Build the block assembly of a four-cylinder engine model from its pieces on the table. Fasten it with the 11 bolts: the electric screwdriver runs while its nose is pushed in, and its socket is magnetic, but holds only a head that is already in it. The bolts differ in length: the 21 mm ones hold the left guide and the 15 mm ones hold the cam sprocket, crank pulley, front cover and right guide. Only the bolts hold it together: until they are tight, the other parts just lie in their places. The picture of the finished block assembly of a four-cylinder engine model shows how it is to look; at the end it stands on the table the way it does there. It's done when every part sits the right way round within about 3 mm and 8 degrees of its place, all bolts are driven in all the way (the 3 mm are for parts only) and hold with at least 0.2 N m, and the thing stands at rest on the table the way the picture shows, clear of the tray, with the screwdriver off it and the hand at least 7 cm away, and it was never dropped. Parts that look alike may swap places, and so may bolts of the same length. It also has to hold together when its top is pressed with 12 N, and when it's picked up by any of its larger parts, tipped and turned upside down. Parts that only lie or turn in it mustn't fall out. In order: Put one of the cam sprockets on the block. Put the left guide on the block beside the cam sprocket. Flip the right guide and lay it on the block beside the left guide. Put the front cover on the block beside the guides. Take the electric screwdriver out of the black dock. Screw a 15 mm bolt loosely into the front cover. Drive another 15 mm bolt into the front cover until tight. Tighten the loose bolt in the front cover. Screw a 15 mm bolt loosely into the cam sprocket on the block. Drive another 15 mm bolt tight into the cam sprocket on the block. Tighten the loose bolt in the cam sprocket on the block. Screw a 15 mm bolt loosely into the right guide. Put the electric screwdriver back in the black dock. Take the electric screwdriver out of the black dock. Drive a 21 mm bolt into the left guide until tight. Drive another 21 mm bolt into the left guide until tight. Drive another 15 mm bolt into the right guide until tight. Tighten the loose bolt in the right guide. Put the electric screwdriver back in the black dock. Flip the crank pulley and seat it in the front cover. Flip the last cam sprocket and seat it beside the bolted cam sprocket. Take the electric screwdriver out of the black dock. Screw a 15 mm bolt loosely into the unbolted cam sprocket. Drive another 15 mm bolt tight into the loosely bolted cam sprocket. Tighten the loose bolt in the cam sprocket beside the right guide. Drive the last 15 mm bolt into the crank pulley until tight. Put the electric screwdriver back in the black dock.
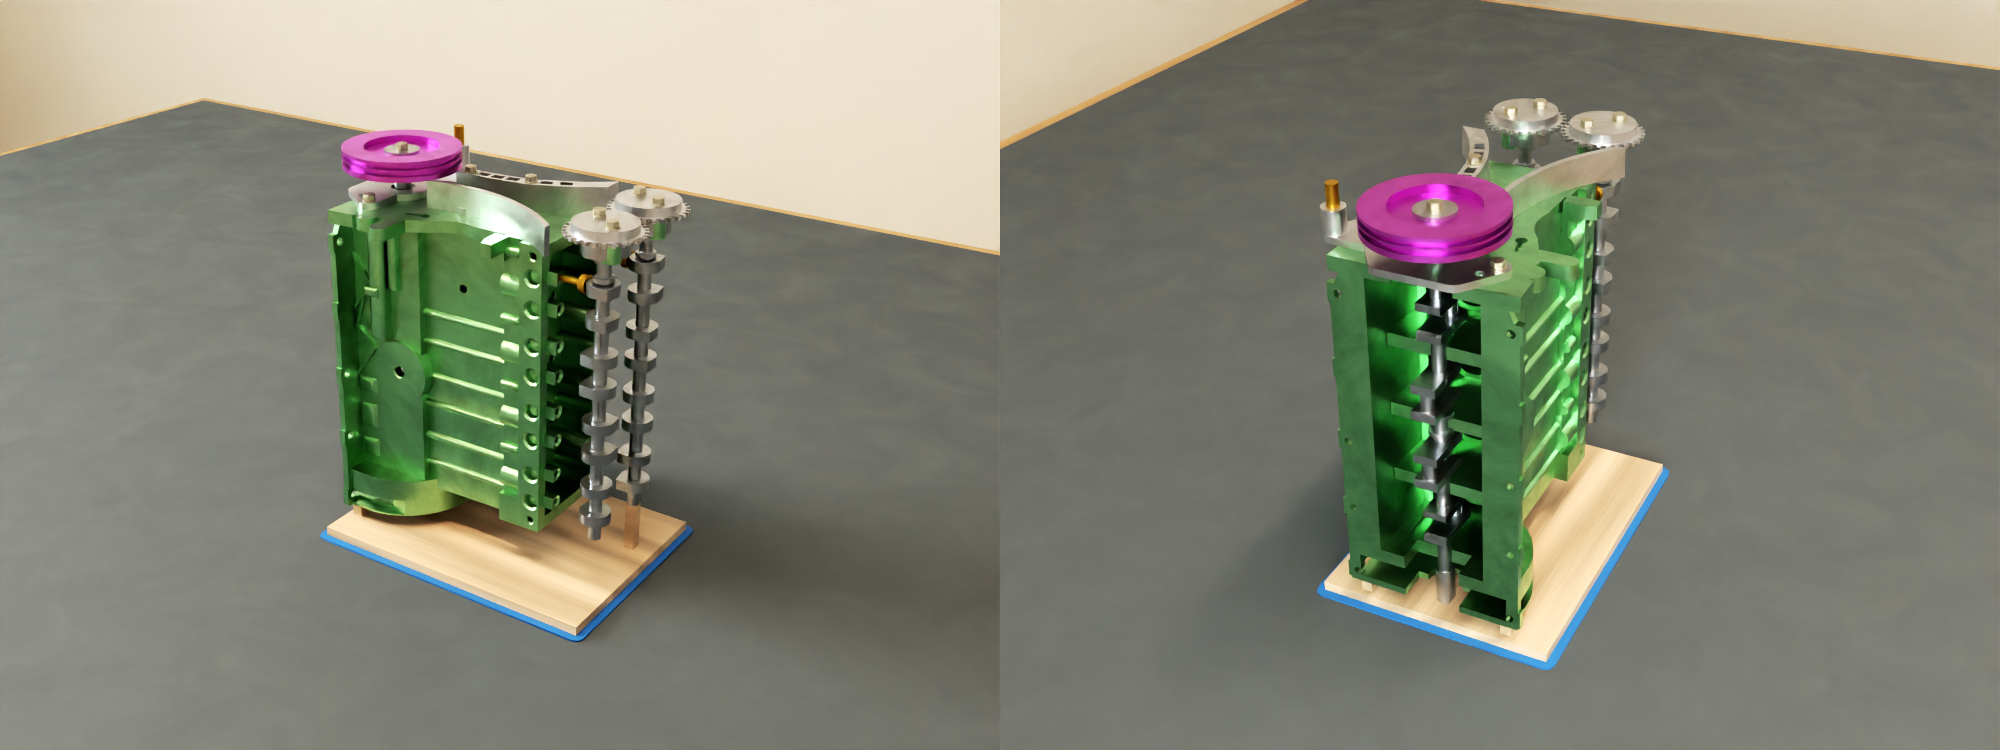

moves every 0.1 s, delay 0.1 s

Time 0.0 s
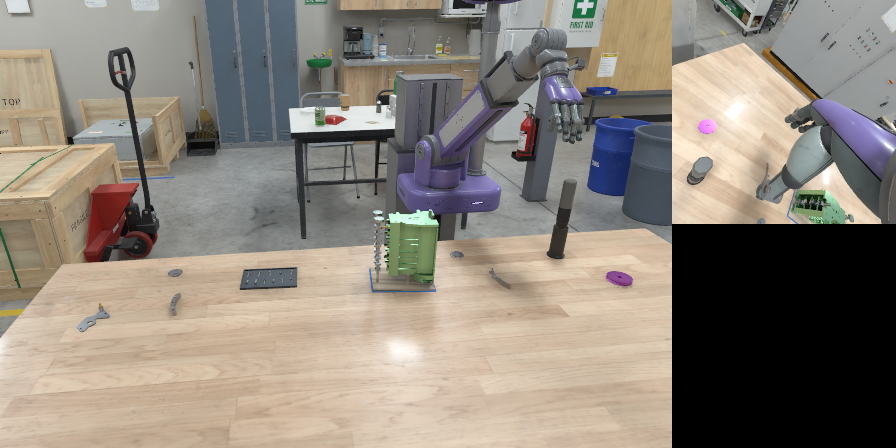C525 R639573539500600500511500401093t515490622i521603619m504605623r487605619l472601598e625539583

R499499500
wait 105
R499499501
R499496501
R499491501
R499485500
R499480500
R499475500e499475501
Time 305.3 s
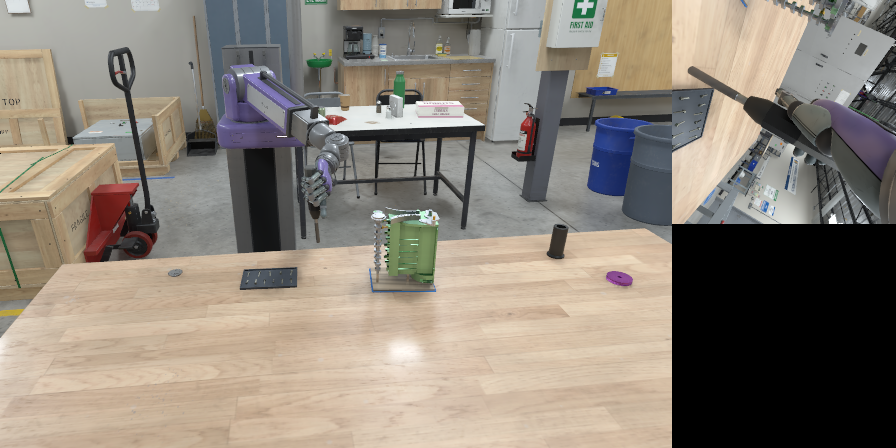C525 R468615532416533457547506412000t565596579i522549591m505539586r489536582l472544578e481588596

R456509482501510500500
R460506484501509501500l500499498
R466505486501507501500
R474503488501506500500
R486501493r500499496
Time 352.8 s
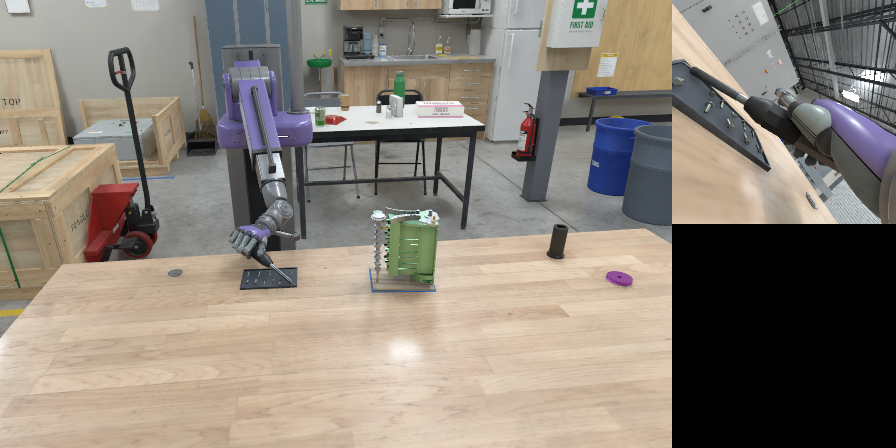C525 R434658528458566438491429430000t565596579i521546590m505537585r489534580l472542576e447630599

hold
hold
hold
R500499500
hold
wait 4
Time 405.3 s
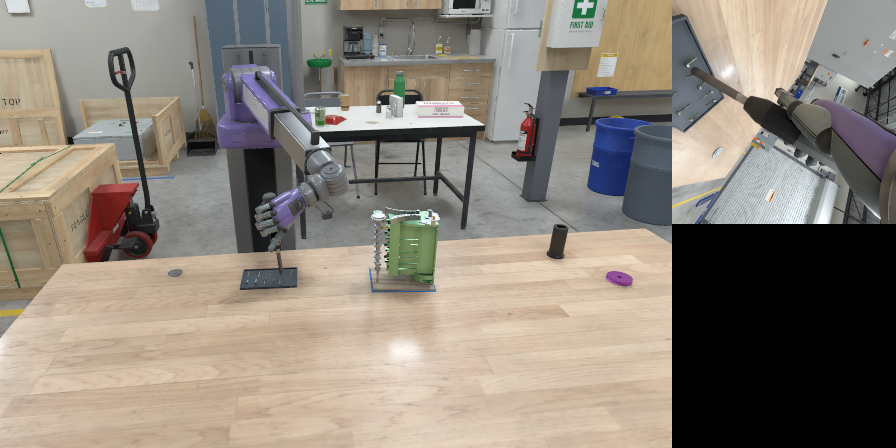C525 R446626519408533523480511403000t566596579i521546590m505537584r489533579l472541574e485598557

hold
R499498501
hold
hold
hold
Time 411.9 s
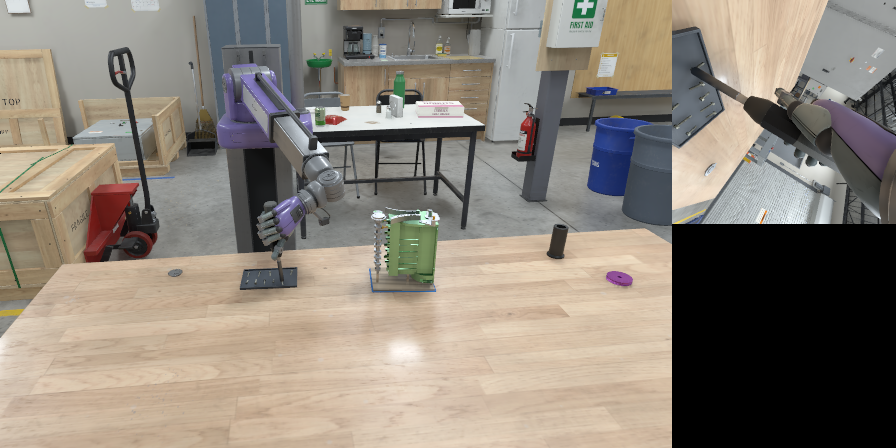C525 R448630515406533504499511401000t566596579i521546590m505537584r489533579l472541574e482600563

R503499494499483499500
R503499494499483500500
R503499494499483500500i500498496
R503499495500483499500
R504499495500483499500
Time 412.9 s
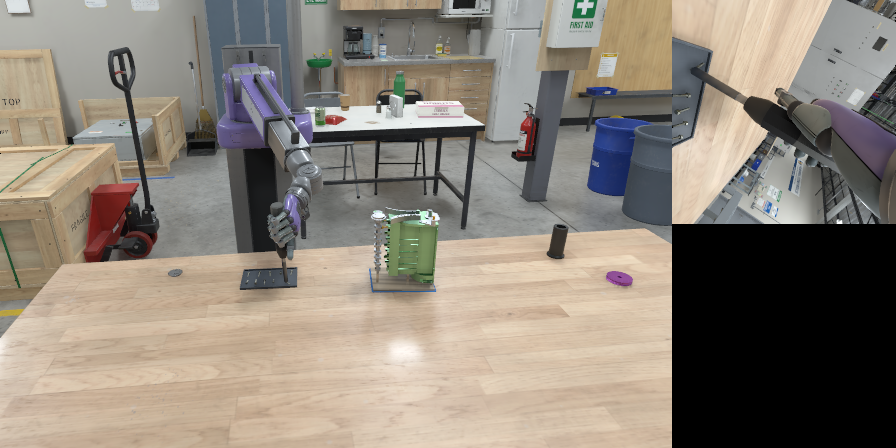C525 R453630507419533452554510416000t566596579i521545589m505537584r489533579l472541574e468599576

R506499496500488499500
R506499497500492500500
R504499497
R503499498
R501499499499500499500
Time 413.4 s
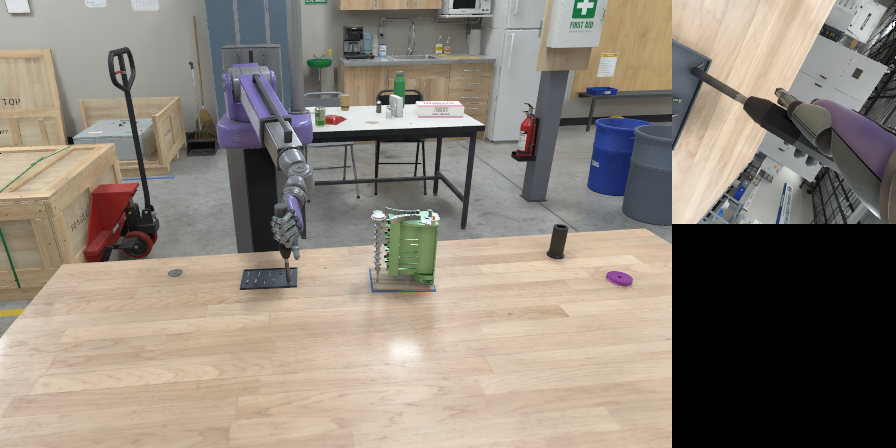C525 R457630504427533441566511425000t566596579i521545589m505537584r489533579l472541574e466599576

hold
hold
hold
hold
hold
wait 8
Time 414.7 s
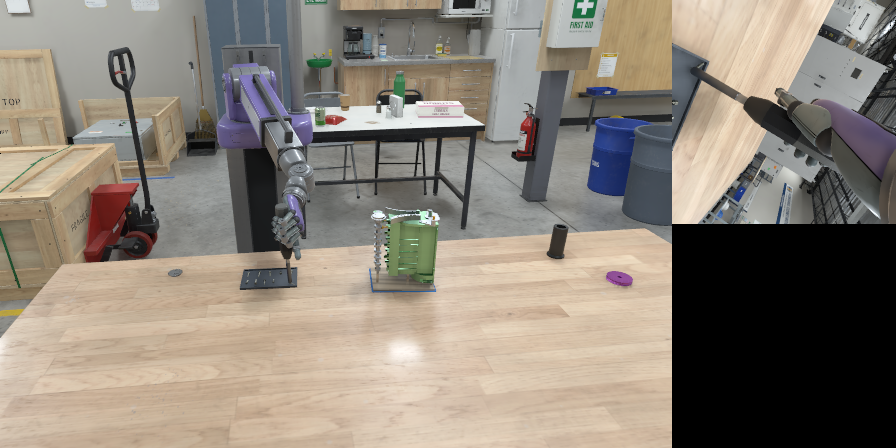C525 R457630504427534440566510425000t566596579i521545589m505537584r489533579l472541574e466599576

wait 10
R499495501
R499489502500502499500
R499487503501506495500
R499490506502511491500
R498496508503514489500
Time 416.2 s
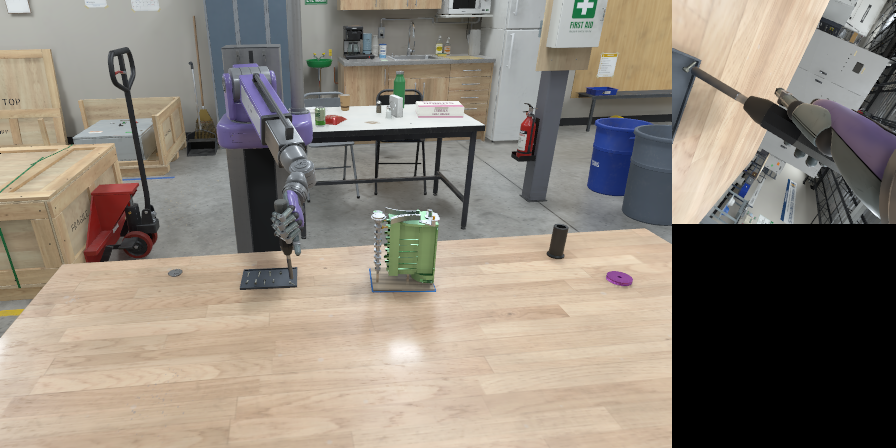C525 R457627505425537444562508422000t566596579i521545589m505537584r489533579l472541574e466596576

R497499508504515488500
R496502508504516487500
R495503508504516487500
R495503508505516488500
R494503507505516488500
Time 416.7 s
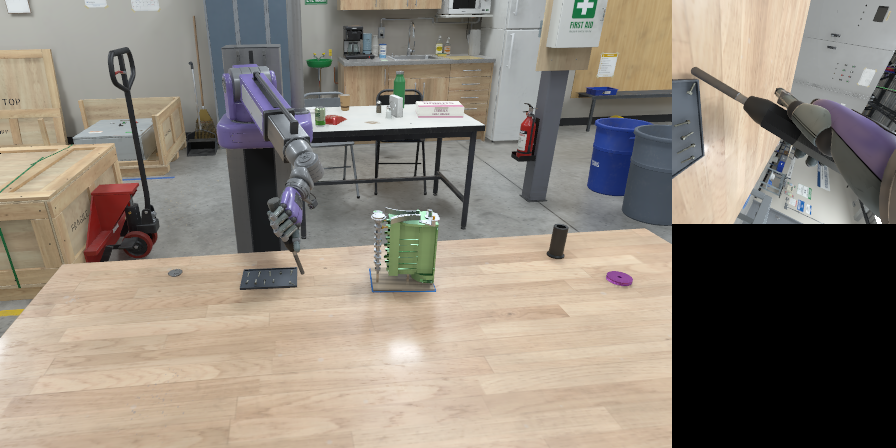C525 R455629509423555467541502409000t566596579i521545589m505537584r489533579l472541574e470592573

R493504507506516488500
R493505507506516488500
R493505507506515488500
R492504508505516488500
R492505509505516488500
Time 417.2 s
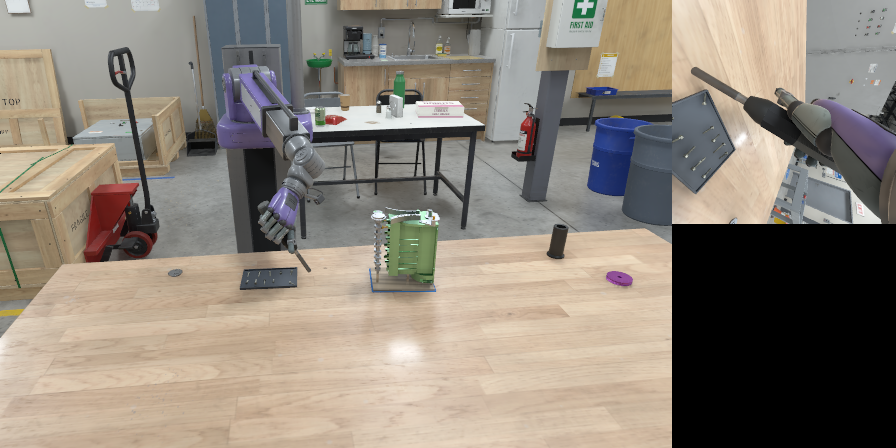C525 R452633514432573496513506401000t566596579i521545589m505537584r489533579l472541574e470587566

R492506510506516489500
R491505510506516489500
R490504510506516489500
R490504511505517489500
R490504511505517490500
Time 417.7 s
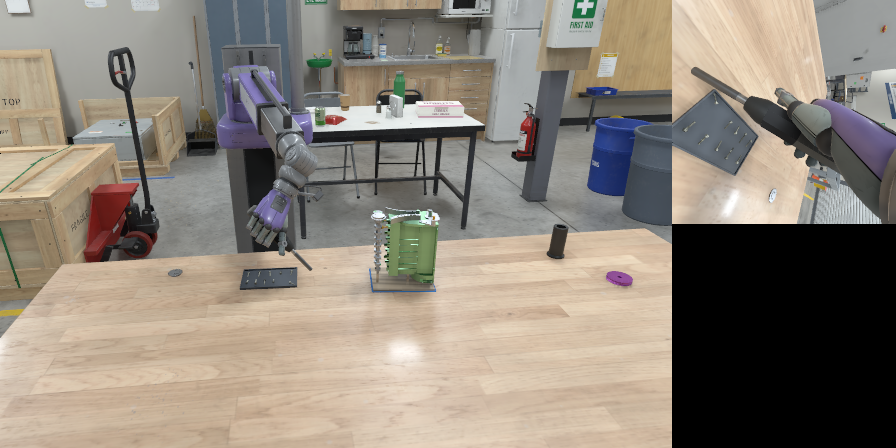C525 R449637519447583518490515402000t566596579i521545589m505537584r489533579l472541574e467585562

R489504512505517490500
R489505513506517490500
R488505514505517490500
R487505514505517490500
R487505515505517490500
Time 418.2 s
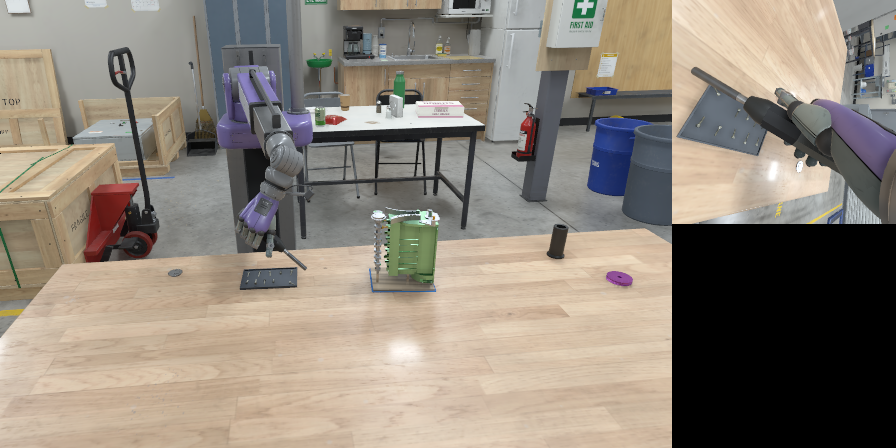C525 R444641527472588539463528411000t566596579i521545589m505537584r489533579l472541574e458584557

R487506516505517491500
R487507517505517491500
R487508518505517490500
R487510518505517490500
R488512518505516490500
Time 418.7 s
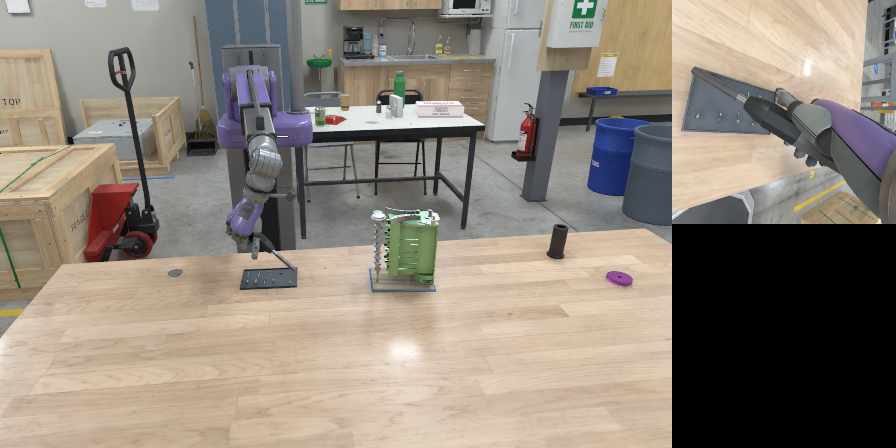C525 R440645535497586551446541426000t566596579i521545589m505537584r489533579l472541574e449585556

R491514516504515489500
R494516515504514489500
R497516511503510492500
R499514505501505496500
R500509501
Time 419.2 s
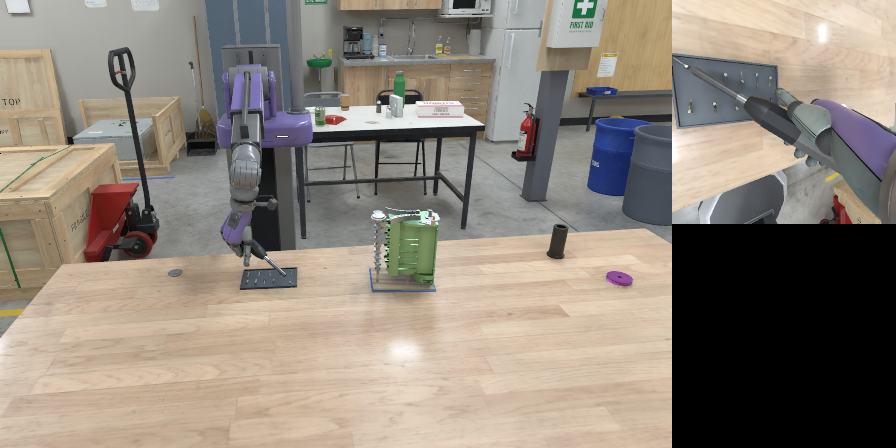C525 R438654542523581554439555443000t566596579i521545589m505537584r489533579l472541574e437592557

hold
hold
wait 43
R500499501
R503502501499502499500
R506505501499503499500
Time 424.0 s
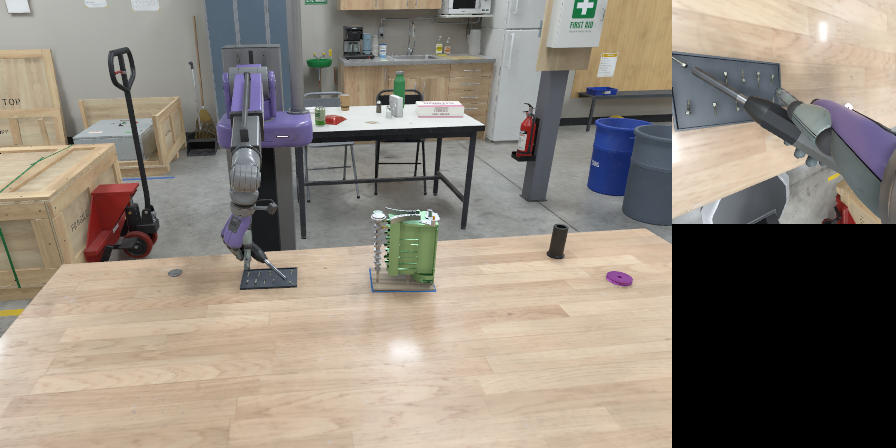C525 R438656542523581554439555443000t566596579i521545589m505537584r489533579l472541574e438593557

R505504500
R504501499
R503499499499500500500
R502499499
R501499500
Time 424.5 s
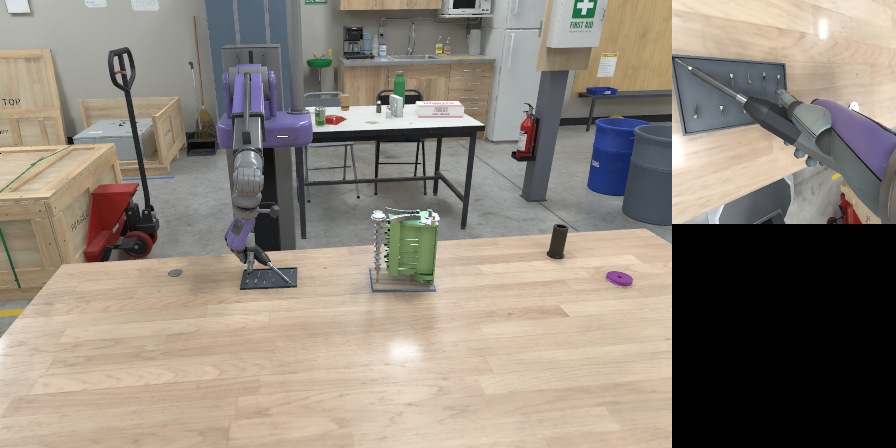C525 R441658541525581553438555444000t566596579i521545589m505537584r489533579l472541574e439595557

R501500500
R501500499
R501499499
R501499500i500498496
R501499500
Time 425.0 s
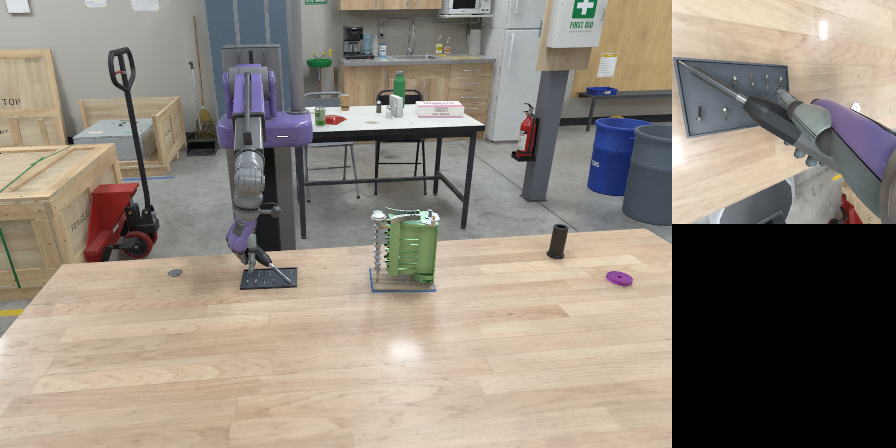C525 R441658541525581552438555444000t566596579i521545589m505537584r489533579l472541574e440595556

hold
hold
hold
hold
hold
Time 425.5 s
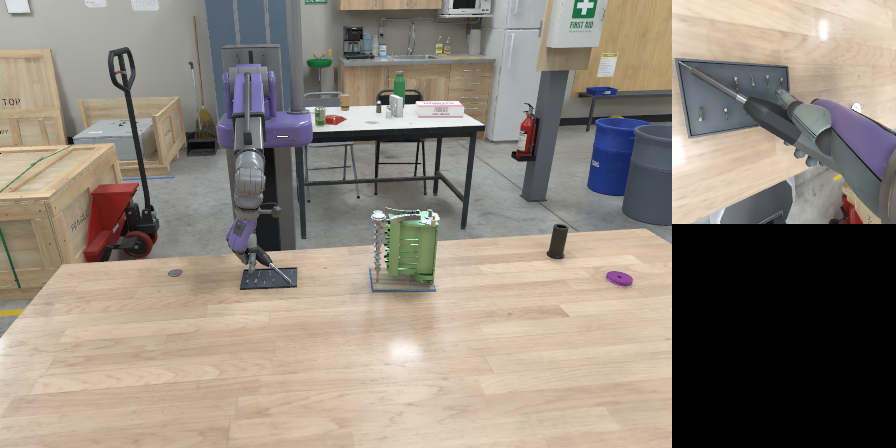C525 R442658541525581552438555444000t566596579i521545589m505537584r489533579l472541574e440595556

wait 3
R500498500
R500497501
hold
R500497500500499502500
R498498498495496505500
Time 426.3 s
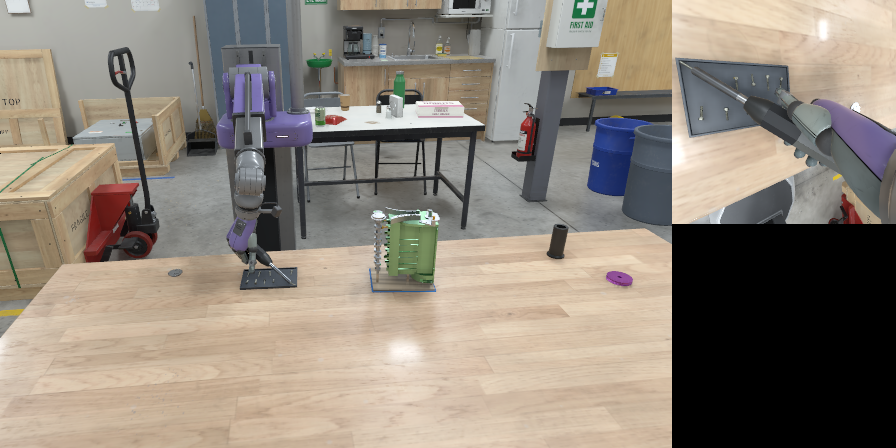C525 R442658541525581553438555444000t566596579i521545589m505537584r489533579l472541574e440595556

R496500497490493507500
R496502497487492508500
R496502497486491509500
R497501496485491509500
R497501496485491509500
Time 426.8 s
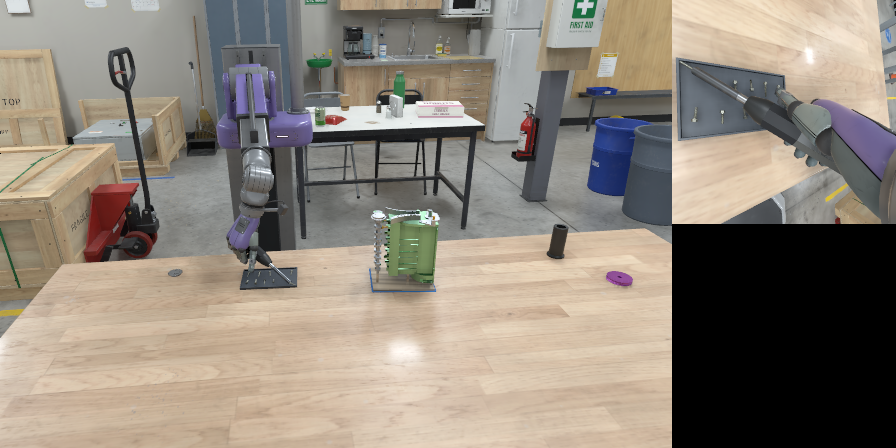C525 R440659538509592539440536429000t565596579i521545589m505537584r489533579l472541574e445596566

R496501496485491509500
R497500496485491509500
R497500496485491509500
R497500496485491509500
R497499496485491509500
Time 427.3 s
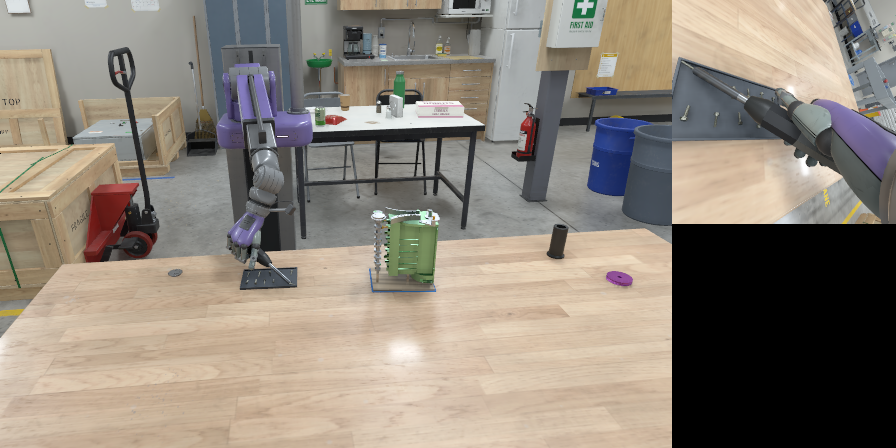C525 R437660536492598518447512416000t565596579i521545589m505537584r489533578l472541574e447599575

R497499496485491509500
R497499496485491509500
R497499496485491509500m500499495
R497498496485492509500
R497498496485492509500
